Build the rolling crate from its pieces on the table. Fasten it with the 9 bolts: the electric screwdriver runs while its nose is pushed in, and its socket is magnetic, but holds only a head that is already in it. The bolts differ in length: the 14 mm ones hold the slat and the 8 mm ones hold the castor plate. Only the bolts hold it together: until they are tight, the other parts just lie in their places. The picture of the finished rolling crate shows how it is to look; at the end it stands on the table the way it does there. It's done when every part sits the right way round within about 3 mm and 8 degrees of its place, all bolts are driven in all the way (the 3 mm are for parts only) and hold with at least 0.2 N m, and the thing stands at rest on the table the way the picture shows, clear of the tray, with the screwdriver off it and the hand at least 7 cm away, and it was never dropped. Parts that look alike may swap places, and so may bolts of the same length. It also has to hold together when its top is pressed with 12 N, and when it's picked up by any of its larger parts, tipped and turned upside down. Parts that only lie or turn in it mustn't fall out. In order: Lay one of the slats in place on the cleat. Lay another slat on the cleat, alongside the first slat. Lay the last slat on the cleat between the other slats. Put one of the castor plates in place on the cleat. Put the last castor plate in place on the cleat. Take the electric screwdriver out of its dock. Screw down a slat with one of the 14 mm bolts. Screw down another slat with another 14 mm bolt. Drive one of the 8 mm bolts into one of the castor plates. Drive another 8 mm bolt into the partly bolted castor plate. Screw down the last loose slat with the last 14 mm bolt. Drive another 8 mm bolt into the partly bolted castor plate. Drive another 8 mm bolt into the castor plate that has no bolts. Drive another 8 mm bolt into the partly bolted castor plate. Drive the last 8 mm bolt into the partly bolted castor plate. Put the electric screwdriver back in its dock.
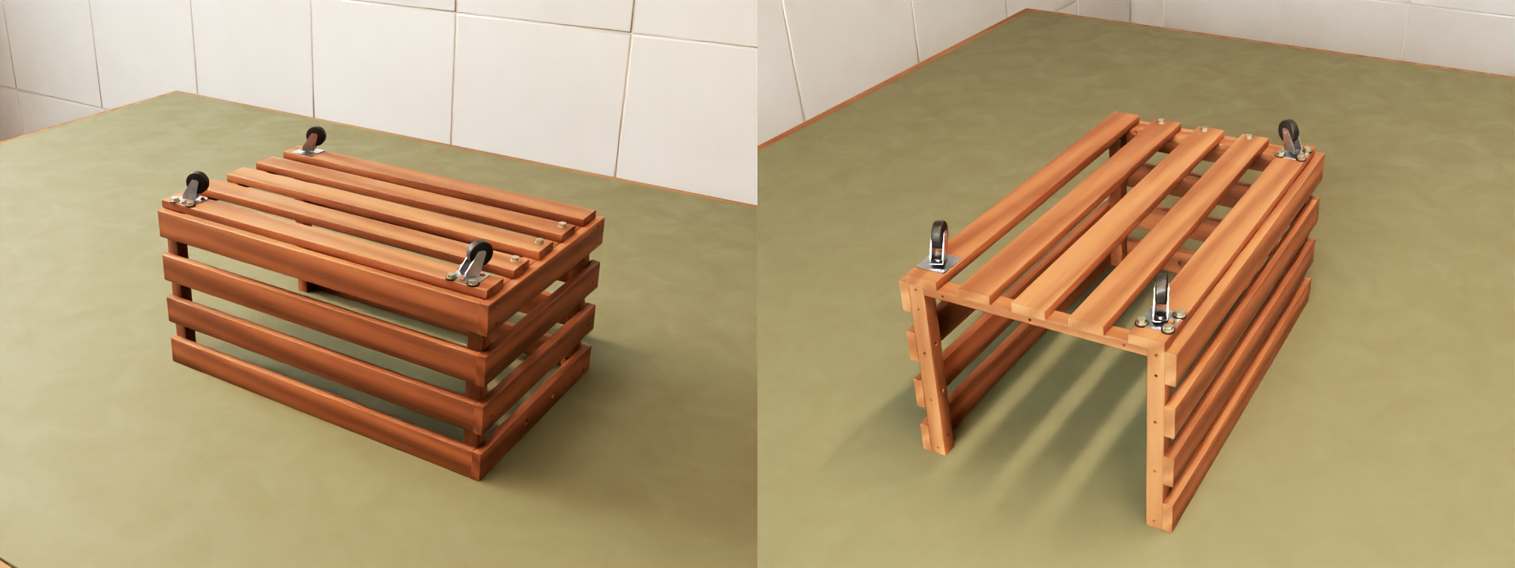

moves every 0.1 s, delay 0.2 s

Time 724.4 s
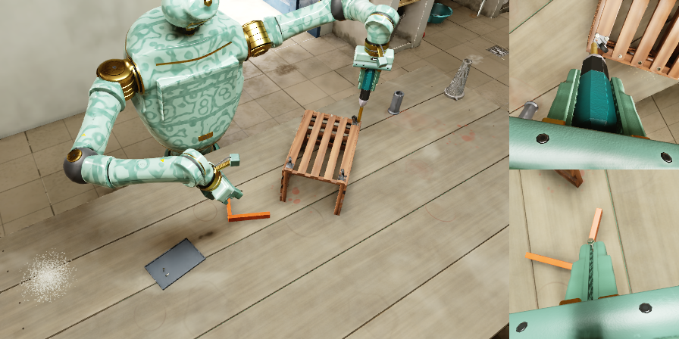C546 R488719436550580531553500415002e390686431 L587688521500600499403501523029e572652590

hold
L500504500
hold
hold
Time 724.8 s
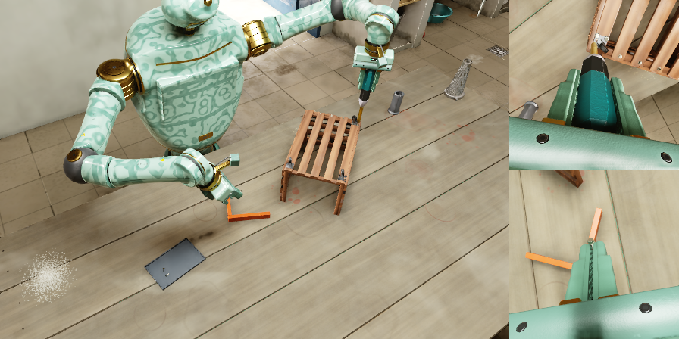C546 R488719436550580531553500415002e390686431 L587688521500600499403501523029e572652590

hold
hold
L500504501
hold
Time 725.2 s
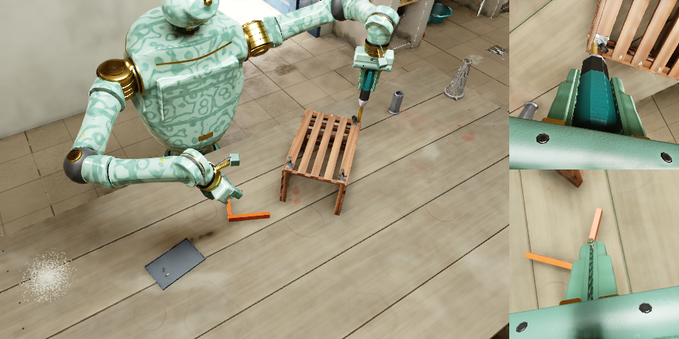C546 R488719436550580531553500415002e390686431 L587688521500600499403501523029e572652589

hold
hold
L499504500
hold
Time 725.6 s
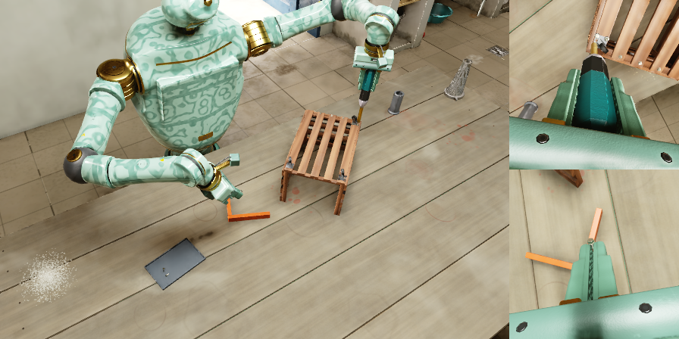C546 R488719436550580531553500415002e390686431 L587688521500600499403501523029e572652590

hold
hold
hold
hold
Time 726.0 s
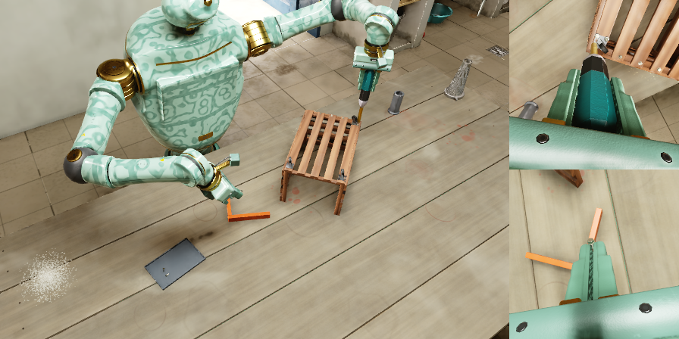C546 R488719436550581531553500415002e390686431 L587688521501600499403501523029e572652590

hold
hold
hold
hold
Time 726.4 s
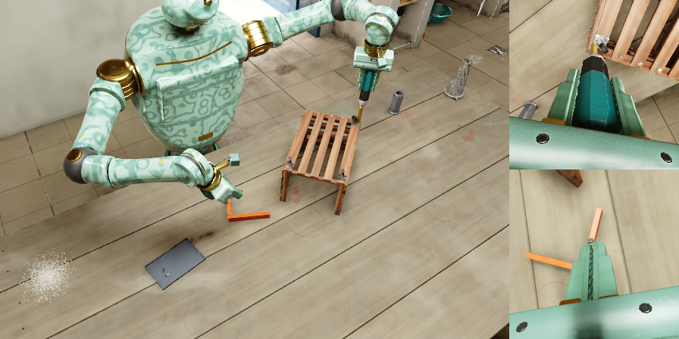C546 R488719436550581531553500415002e390686431 L587688521501600499403501523029e572652590

hold
hold
hold
hold
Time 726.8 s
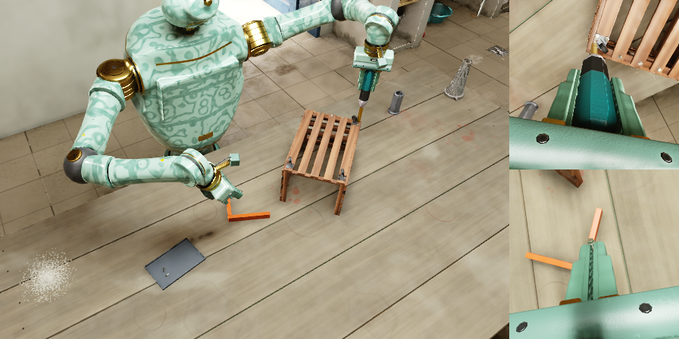C546 R488719436550581531553500415002e390686431 L587688521501600499403501523029e572652590

hold
hold
hold
hold
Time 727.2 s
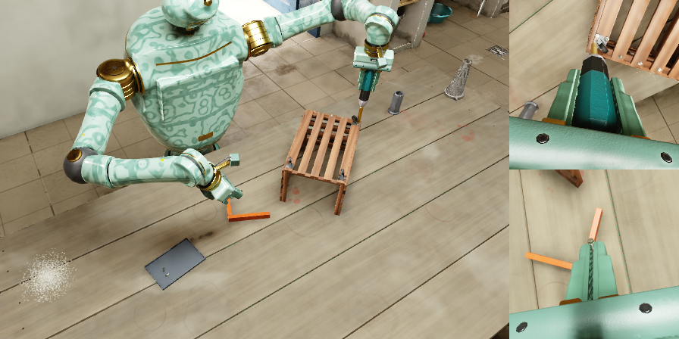C546 R488719436550580531553500415002e390686431 L587688521501600499403501523029e572652590

hold
hold
hold
hold
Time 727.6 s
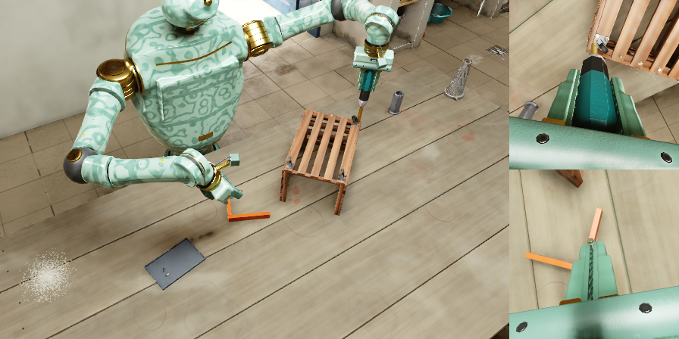C546 R488719436550581531553500415002e390686431 L587688521501600499403501523029e572652590

hold
hold
hold
hold
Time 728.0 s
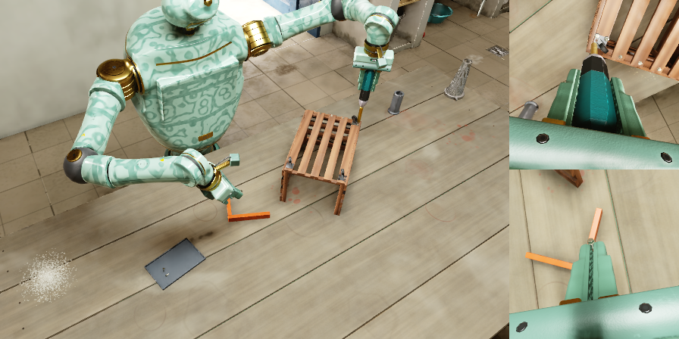C546 R488719436550580531553500415002e390686431 L587688521501600500403501523029e572652589

hold
hold
hold
hold
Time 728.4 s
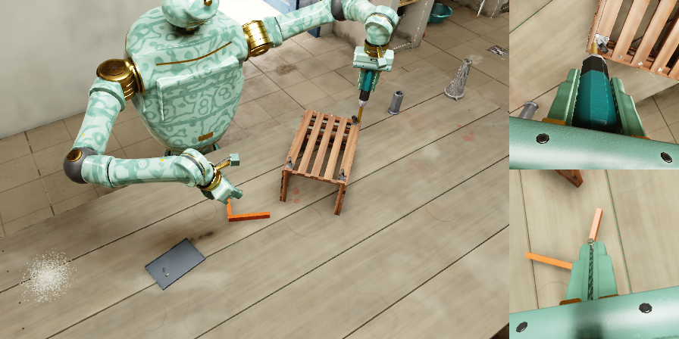C546 R488719436550581531553500415002e390686431 L587688521501600499403501523029e572652590

hold
hold
hold
hold
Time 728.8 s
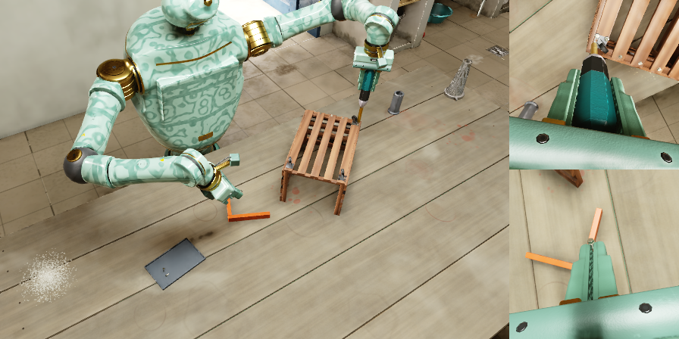C546 R488719436550581531553500415002e390686431 L587688521501600499403501523029e572652590

hold
hold
hold
hold
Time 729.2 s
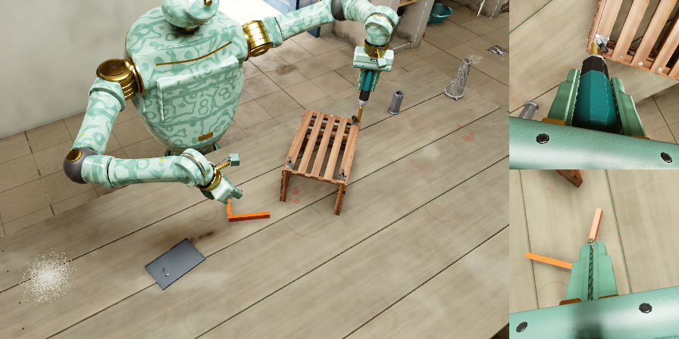C546 R488719436550580531553500415002e390686431 L587688521501600500403501523029e572652589

hold
hold
hold
hold
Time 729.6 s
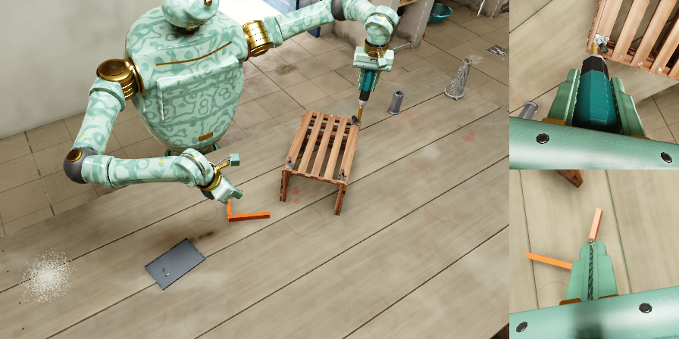C546 R488719436550581531553500415002e390686431 L587688521501600499403501523029e572652590

hold
hold
hold
hold
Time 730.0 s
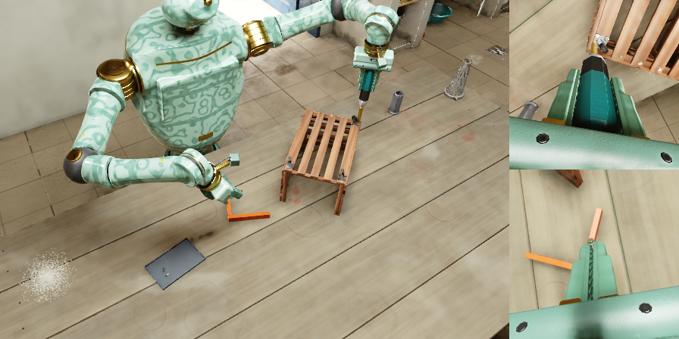C546 R488719436550580531553500415002e390686431 L587688521501600499403501523029e572652590

hold
hold
hold
hold
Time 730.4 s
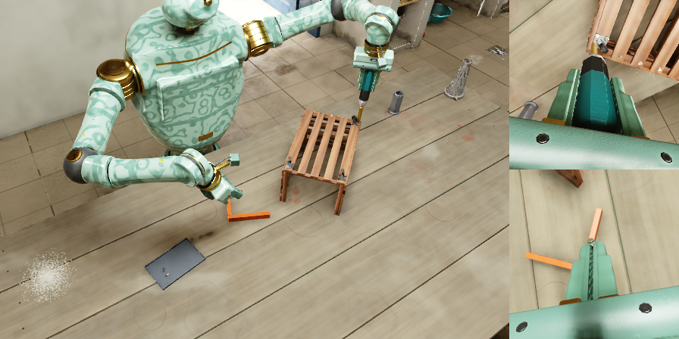C546 R488719436550581531553500415002e390686431 L587688521501600499403501523029e572652590

hold
hold
hold
hold
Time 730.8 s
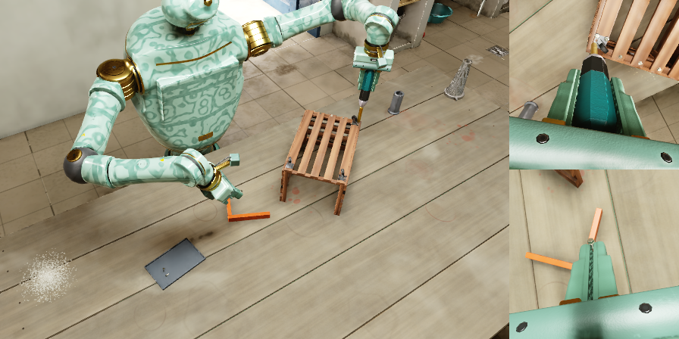C546 R488719436550580531553500415002e390686431 L587688521501600499403501523029e572652590

hold
hold
hold
hold
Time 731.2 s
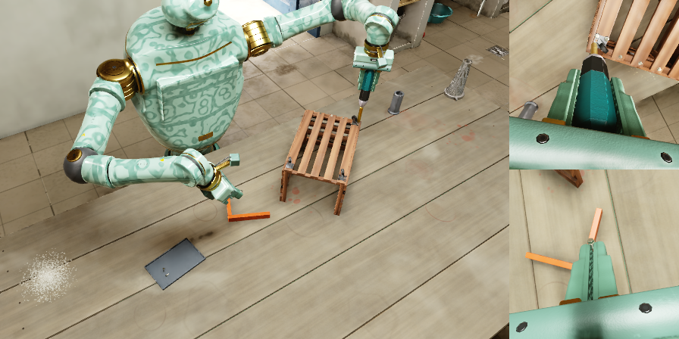C546 R488719436550581531553500415002e390686431 L587688521501600500403501523029e572652589

hold
hold
hold
hold
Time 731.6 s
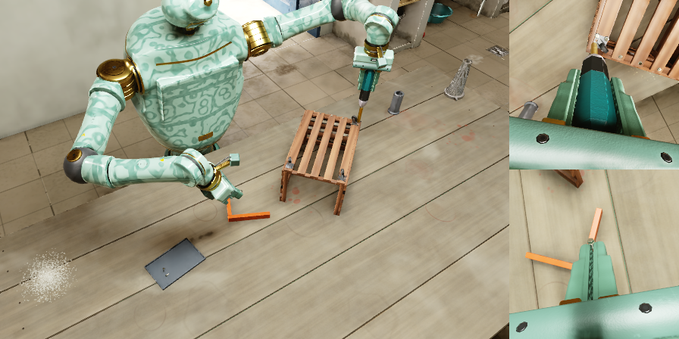C546 R488719436550580531553500415002e390686431 L587688521501600499403501523029e572652590

hold
hold
hold
hold
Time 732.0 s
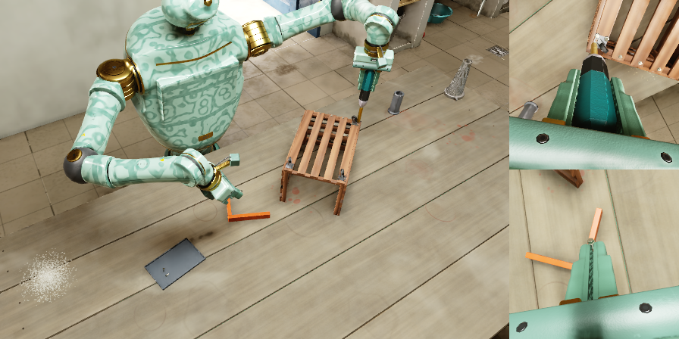C546 R488719436550581531553500415002e390686431 L587688521501600499403501523029e572652590

hold
hold
L501502501500500501500
L503500503499500503500
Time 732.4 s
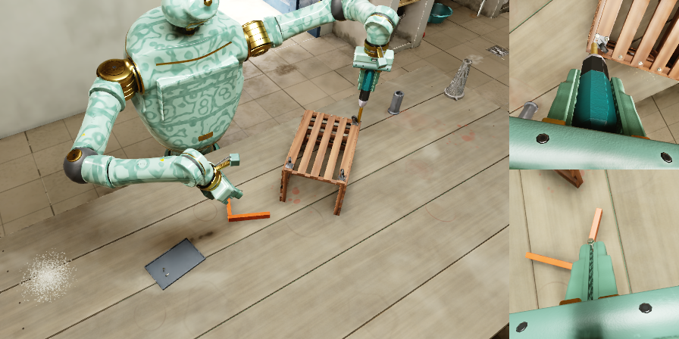C546 R488719436550581531553500415002e390686431 L587688521501600499403501523029e572652590

L506499505497500505500
L510500507495500508500
L512502508493500510500
L514503508493500511500
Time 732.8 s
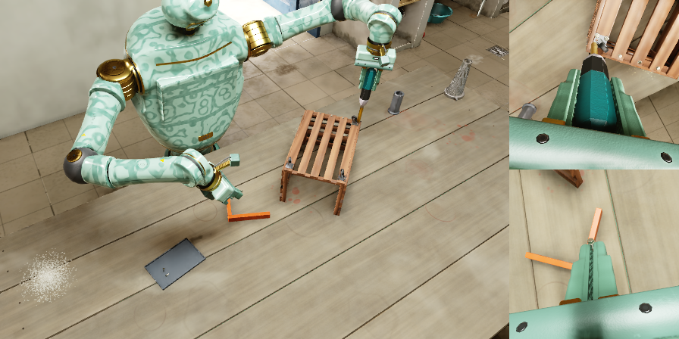C546 R488719436550580531553500415002e390686431 L588688521497600497403497523029e572653591

L514503508493500511500
L513503508493500510500
L511503508494500509500
L508502506495500507500
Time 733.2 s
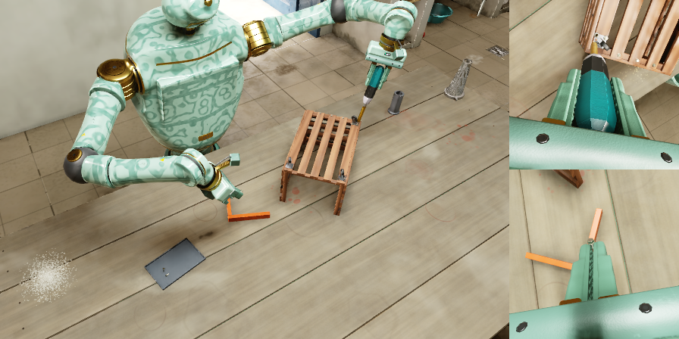C546 R488719436550581531553500415002e390686431 L594688525480597487404484524029e572656593

L505500504497499504500
L502498502
L500496501499500500500
L499494501
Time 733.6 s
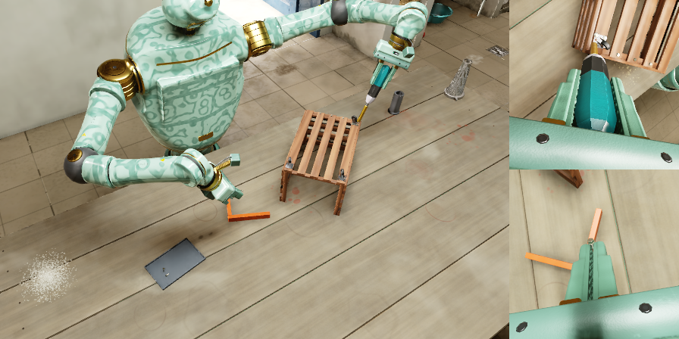C546 R489719436550581531553500415002e390686431 L598689527469593480407475525029e572658594

L500490501
L500486501
L500479500
L497468499500500501500
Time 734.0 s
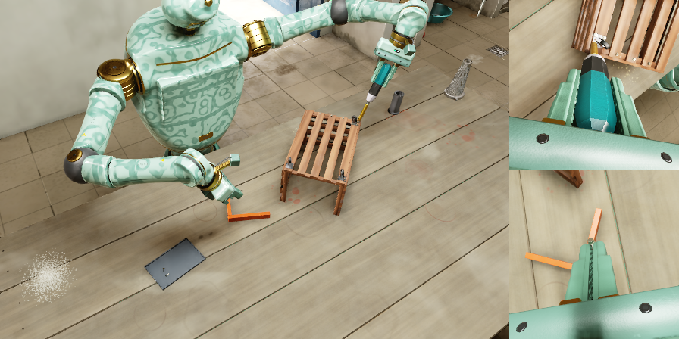C546 R489719436550581531553500415002e390686431 L598687527469593479407475525029e572658594

L489462492
L476468479499500502500
L466479469498500504500
L461488466497500505500
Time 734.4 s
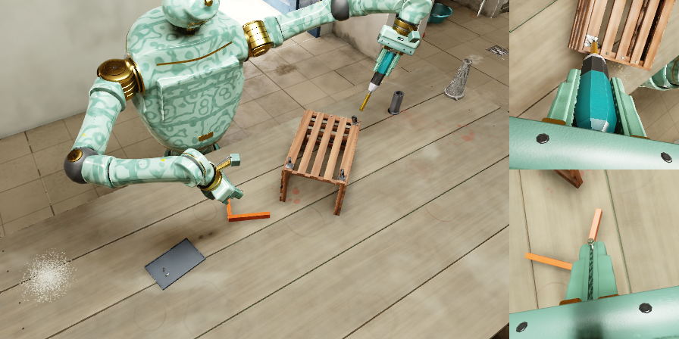C546 R489719436550581531553500415002e390686431 L597676526469593479407474525029e572652590

L460492466497500504500
L459493466497500504500
L459494465497500505500
L460496464497500505500
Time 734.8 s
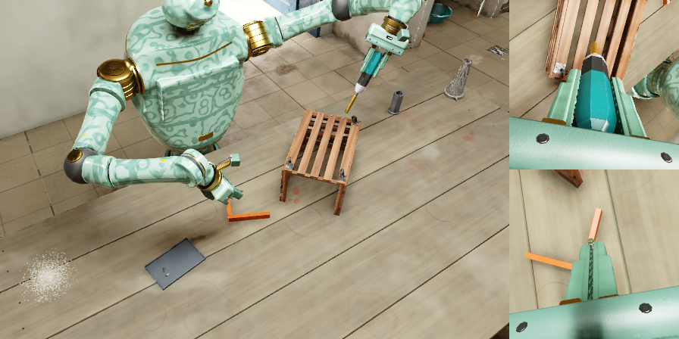C546 R489719436550581531553500415002e390686431 L581670512464590477408470526029e572650585

L461498464497500504500
L460499464497500505500e500497478
L459502464497500505500
L459504465497500505500
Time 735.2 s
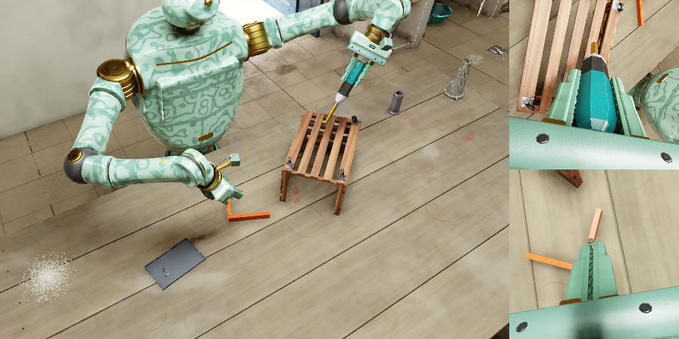C546 R489719436550581531553500415002e390686431 L565668497459587474410466527029e573650576

L459506466497500505500
L460508466497500504500
L461511466496500504500
L462515465496500505500
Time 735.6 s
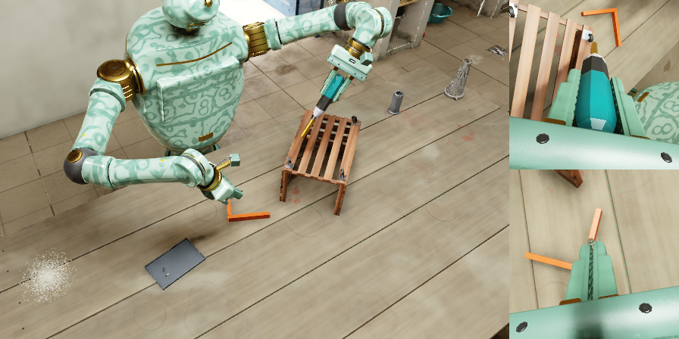C546 R489719436550581531553500415002e390686431 L547670482453584471413461529029e573650566

L463518466497499505500
L462518467497499505500
L462518468497500504500e493507471
L464517469497500504500
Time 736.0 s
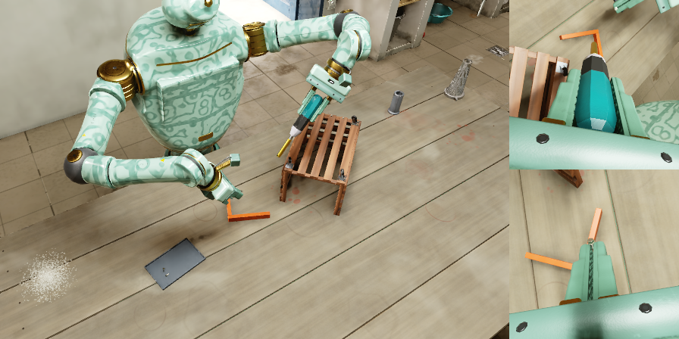C546 R489719436550581531553500415002e390686431 L531677467448579468415457530029e572653554

L468516474497500504500
L474517482
L481516488
L489511493
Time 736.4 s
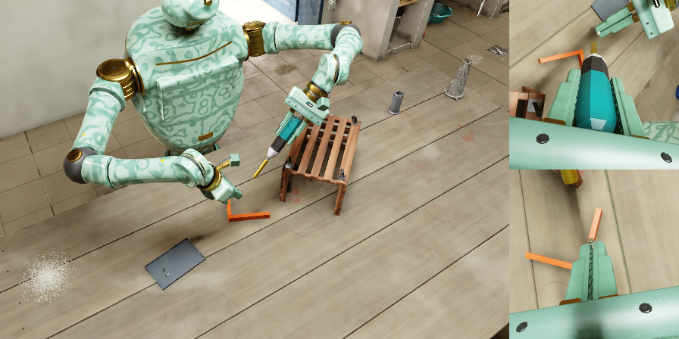C546 R488719436550581531553500415002e390686431 L516685454444576466417453532029e568656542

L494506497
L498502499
hold
hold
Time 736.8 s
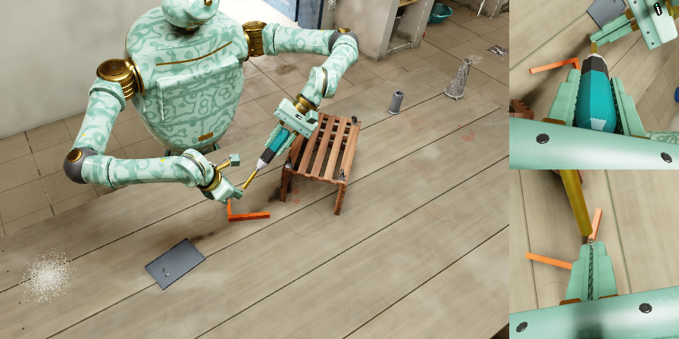C546 R488719436550581531553500415002e390686431 L511690451444575465418453532029e567659537

hold
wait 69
L501501502499500502500
L503504503497499505500
R500499501 L503505503496499505500
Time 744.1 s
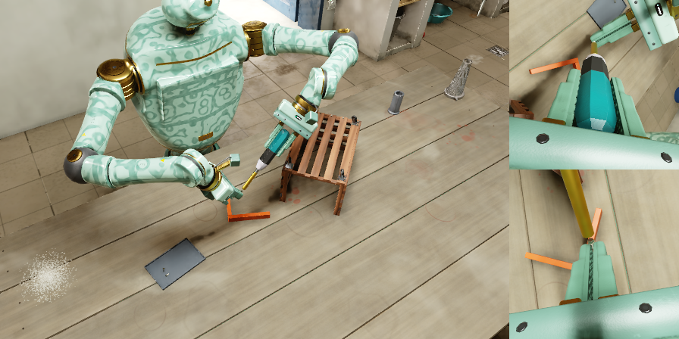C546 R488719436550581531553500415002e390686431 L511690450443575465418453532029e567659537

L501503501
hold
L498500499
hold
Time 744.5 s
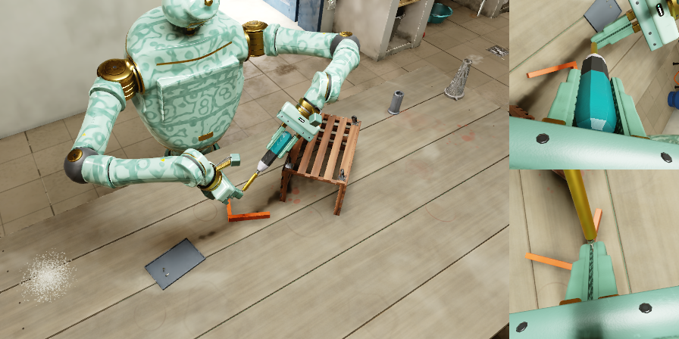C546 R489719436550581531553500415002e390686431 L512692451440570462420450533029e569663540

L499500500
L498499500
L498500499
hold
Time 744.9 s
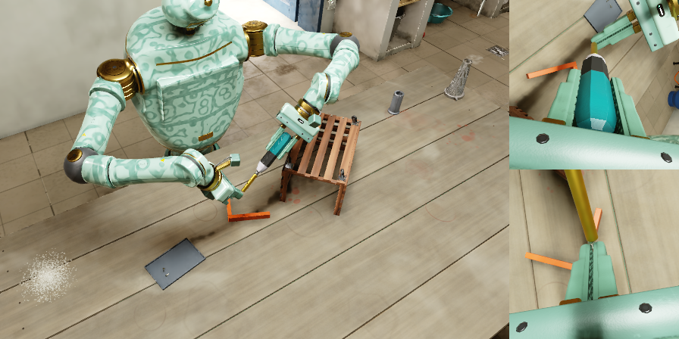C546 R488719436550581531553500415002e390686431 L511693451440571462420450533029e569663539

hold
L498499500
hold
hold
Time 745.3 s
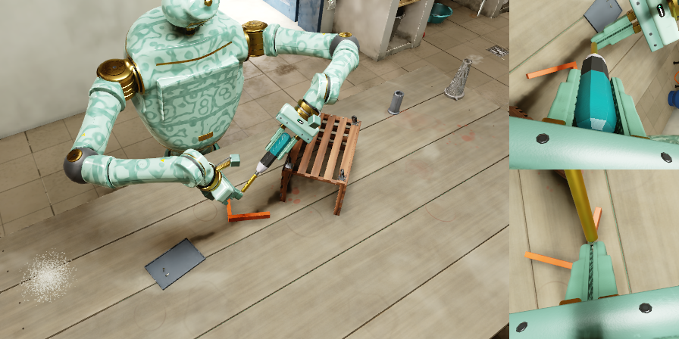C546 R488720436550581531553500415002e390686431 L511693450440571462420450533029e568663539

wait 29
L498500502
hold
L498499502
L498499502
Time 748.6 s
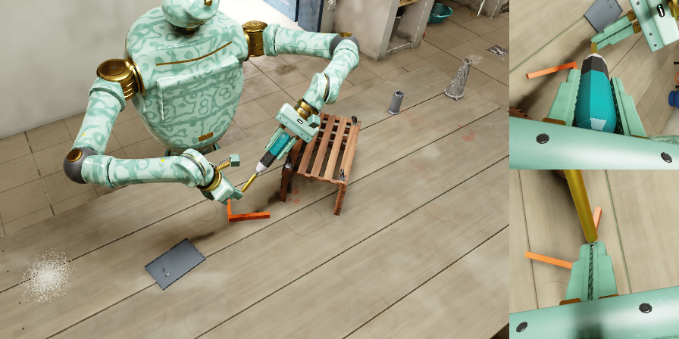C546 R488720436550581531553500415002e390686431 L511693450441571462420450533029e568663539

L498500501
L498501499
L497503498
L496504497
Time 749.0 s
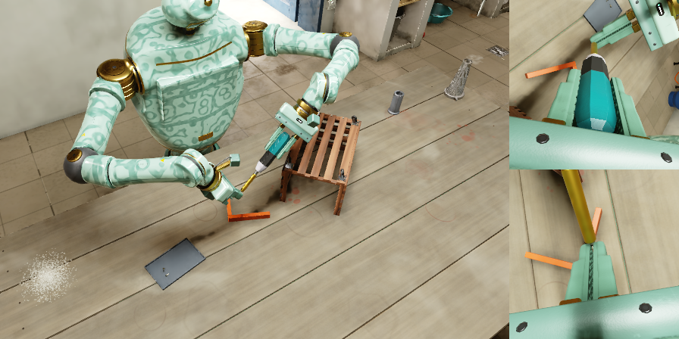C546 R488719436550581531553500415002e390686431 L511693451440571462420450533029e569663539

L496504498
hold
hold
L499500500
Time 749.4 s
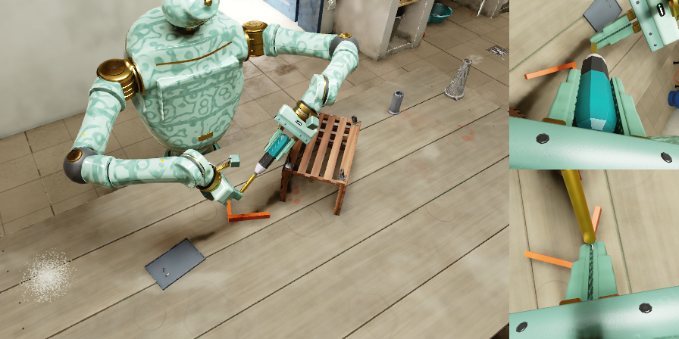C546 R488720436550581531553500415002e390686431 L510694450440571462420450533029e568663538

L500498501
hold
L499499500
hold
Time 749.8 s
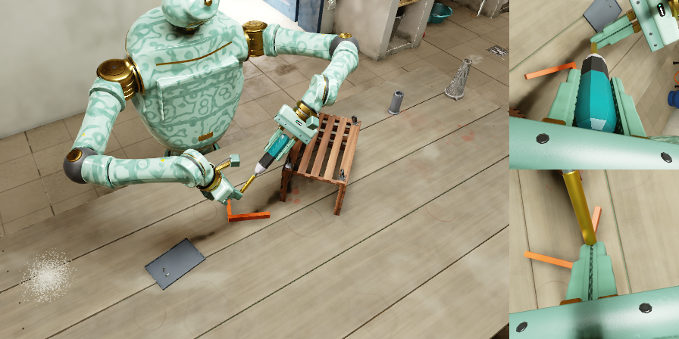C546 R488720436550581531553500415001e390686431 L510694450440571462420450533029e568663539

hold
hold
hold
hold
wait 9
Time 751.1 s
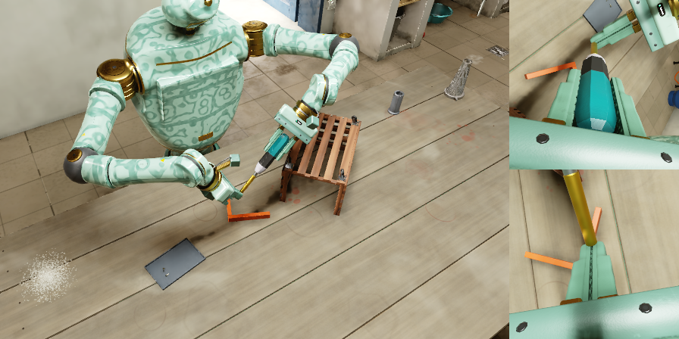C546 R488720436550581531553500415001e390686431 L510694450440571462420450533029e568663539

hold
hold
hold
hold
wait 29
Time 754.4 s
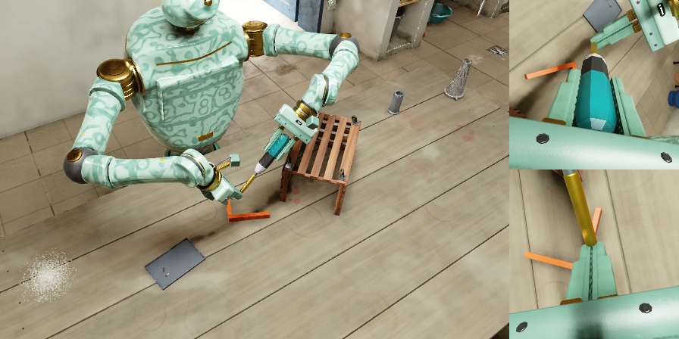C546 R488720436550581531553500415001e390686431 L510694450440571462420450533029e568663539

hold
hold
hold
hold
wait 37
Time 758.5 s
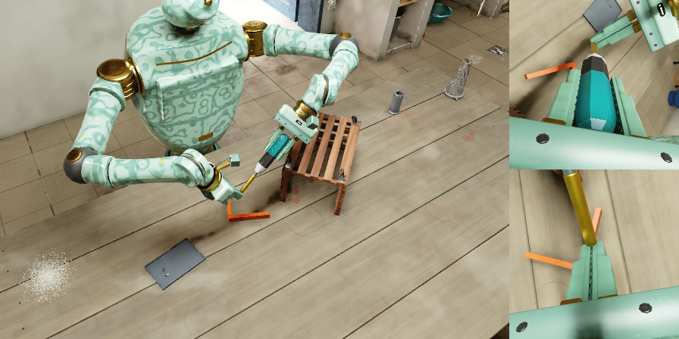C546 R488720436550581531553500415001e390686431 L510694450440571462420450533029e568663539

hold
hold
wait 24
R500499502500500499514
R500499502500500499509
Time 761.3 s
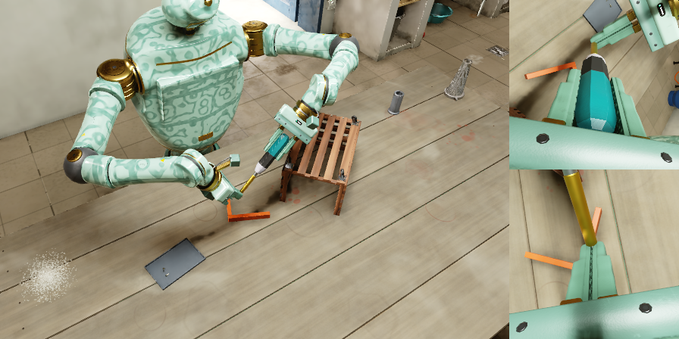C546 R488720436550581531553500415001e390686431 L510694450440571462420450533029e568663539

hold
hold
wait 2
R498498500 L501498501500500500500
R494495497501501501500 L504494503
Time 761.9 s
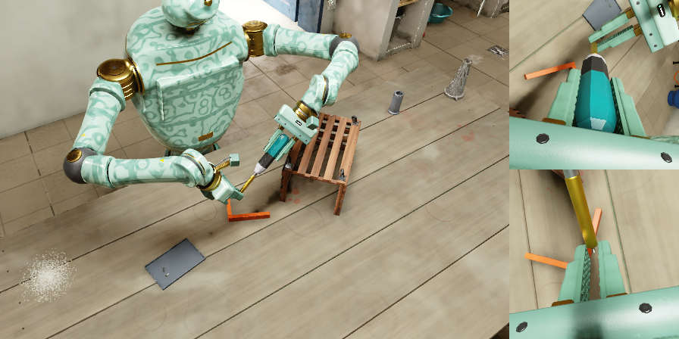C546 R488720436551580531553500415011e390686431 L510694450440571462420450533029e568664539

R490495492502505503500 L511489507500500498500
R490501486506515510500 L523483514502500496500
R492509482510526516500 L534482519504500493500
R496514480512533519500 L542483522506500491500
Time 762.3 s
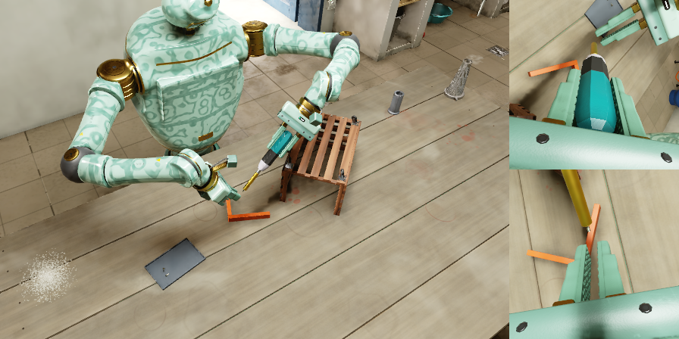C546 R486718434550581530548503412009e388685431 L513691452441572463419451533029e569662540

R498517481512536520500 L545485523507500489500
R498518482511539521504 L548484524508500488500
R498519482510540520500 L549484524508500487500e497475513
R499519481508541519500 L550484524508500487500
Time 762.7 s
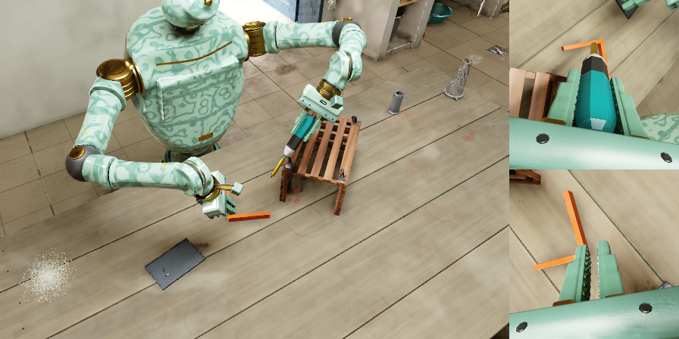C546 R484725426539589524497527404009e392683431 L531685461452583470413460529029e570655547

R498519482506541518500 L549483524508500488500
R498521482505541517500 L548485524508500488500
R498520480503542515500 L548483525508500487500
R498519481502542514500 L547482526508500487500
